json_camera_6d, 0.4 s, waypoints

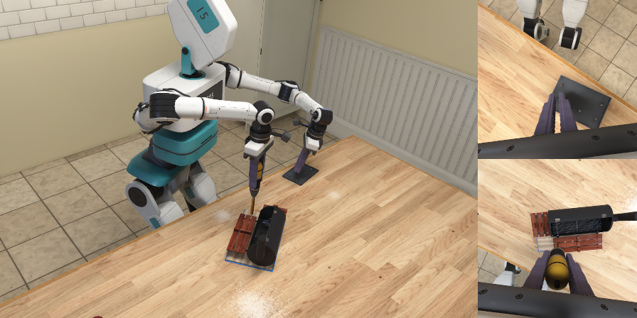R 57 74 1498, -6 84 55, -47 46 -75, 36. L 244 38 1835, -31 78 55, 10 -54 83, 9. Base. Camera 1094, 6 -83 -55
{"right": {"position": [0.057, 0.074, 1.498], "rotation": [0.879, 0.303, -0.368, -0.473, 0.459, -0.752], "gripper": 0.036}, "left": {"position": [0.244, 0.038, 1.835], "rotation": [-0.947, -0.310, -0.087, 0.102, -0.544, 0.833], "gripper": 0.009}, "base": [0.000, 0.000, 0.000]}

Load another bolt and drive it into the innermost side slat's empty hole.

{"right": {"position": [0.057, 0.073, 1.497], "rotation": [0.879, 0.301, -0.370, -0.473, 0.459, -0.752], "gripper": 0.026}, "left": {"position": [0.276, 0.036, 1.858], "rotation": [-0.901, -0.276, 0.335, 0.431, -0.475, 0.767], "gripper": 0.009}, "base": [0.000, 0.000, 0.000]}
